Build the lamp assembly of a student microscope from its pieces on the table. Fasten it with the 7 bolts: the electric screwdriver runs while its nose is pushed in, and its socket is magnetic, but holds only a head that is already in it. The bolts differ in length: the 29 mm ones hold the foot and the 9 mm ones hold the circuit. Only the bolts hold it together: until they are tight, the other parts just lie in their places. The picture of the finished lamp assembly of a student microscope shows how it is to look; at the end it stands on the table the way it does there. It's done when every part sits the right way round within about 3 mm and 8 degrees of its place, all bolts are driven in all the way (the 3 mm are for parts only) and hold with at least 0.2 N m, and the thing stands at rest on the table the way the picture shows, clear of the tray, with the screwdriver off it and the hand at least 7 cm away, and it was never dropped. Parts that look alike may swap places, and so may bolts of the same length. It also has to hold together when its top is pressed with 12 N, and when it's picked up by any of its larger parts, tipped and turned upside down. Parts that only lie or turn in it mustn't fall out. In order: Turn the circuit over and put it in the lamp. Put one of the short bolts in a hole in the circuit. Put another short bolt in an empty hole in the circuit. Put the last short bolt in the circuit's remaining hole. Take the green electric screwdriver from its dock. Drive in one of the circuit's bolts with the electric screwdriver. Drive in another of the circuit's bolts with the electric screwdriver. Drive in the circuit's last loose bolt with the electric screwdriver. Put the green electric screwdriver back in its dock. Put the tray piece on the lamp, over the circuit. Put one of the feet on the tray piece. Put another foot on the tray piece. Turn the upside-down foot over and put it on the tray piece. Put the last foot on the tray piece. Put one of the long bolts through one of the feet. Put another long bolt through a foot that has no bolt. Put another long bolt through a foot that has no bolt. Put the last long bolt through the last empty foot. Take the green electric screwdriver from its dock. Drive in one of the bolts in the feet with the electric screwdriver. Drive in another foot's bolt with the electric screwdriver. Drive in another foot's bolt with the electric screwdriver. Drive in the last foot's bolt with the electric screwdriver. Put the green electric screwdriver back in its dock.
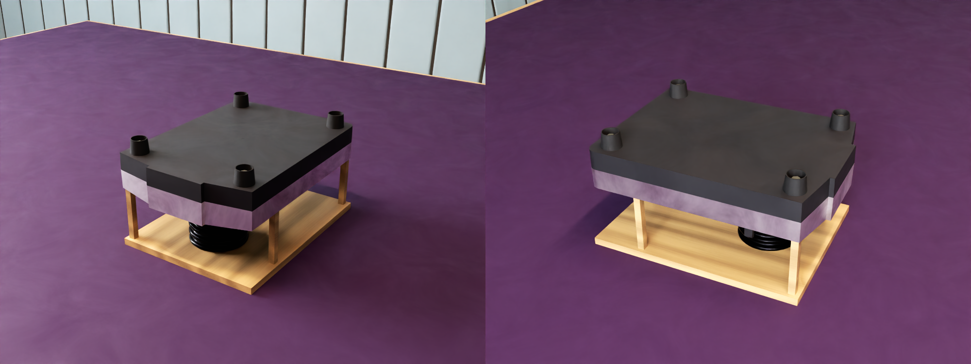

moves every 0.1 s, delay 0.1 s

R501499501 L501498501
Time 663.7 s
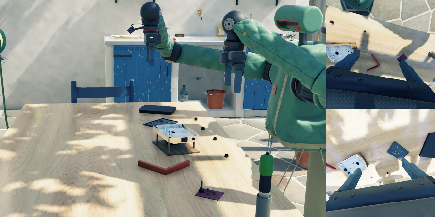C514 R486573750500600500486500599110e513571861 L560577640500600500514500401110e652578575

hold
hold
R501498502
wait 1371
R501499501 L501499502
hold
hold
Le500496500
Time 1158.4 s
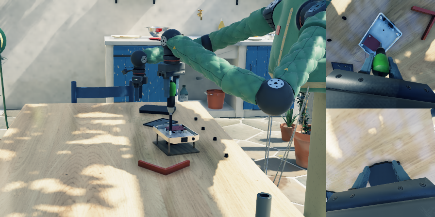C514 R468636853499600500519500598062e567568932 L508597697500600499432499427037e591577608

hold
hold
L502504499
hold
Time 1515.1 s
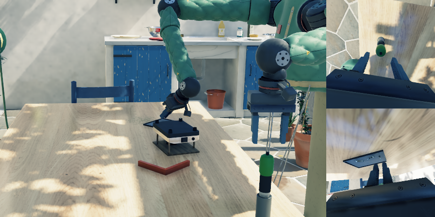C514 R500637764447572546435500424011e509515834 L568590531501600500400501497059e684512577

R500506505500497501500
hold
hold
hold
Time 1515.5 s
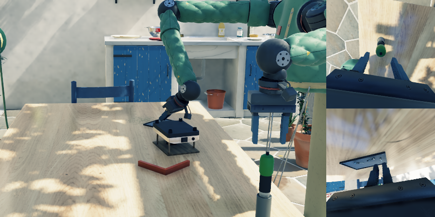C514 R500639766445571544438500421011e509519837 L568591530501600500400501497059e685514577

hold
R501499502
hold
hold
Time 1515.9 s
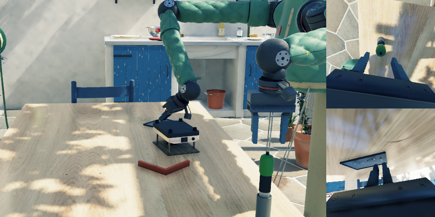C514 R500639766445571544438500422011e509519837 L568591531501600500400501497059e685514577

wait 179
R500499500500501500503
hold
R500498500500501500500
R499498500500501500497
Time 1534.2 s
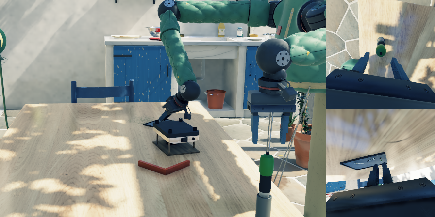C514 R500640766445571544437500422012e509519837 L568591531501600500400501497059e685514577

R499498500500501500500
hold
hold
hold
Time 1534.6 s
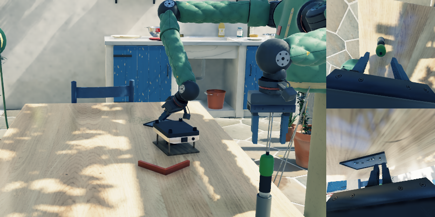C514 R499639766446571545436500423009e509519837 L568591531501600500400501497059e685514577

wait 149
R500500502
R498502504
R496505505e500511503
R494507506e500518508
R493509508e501523512 Le491503498
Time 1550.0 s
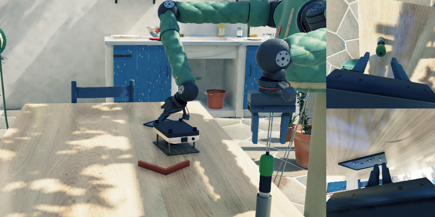C514 R498641766446571545436500423009e509521838 L568591531501600500400501497059e685514577

R493508507
R493508507
R496509506
R497504504
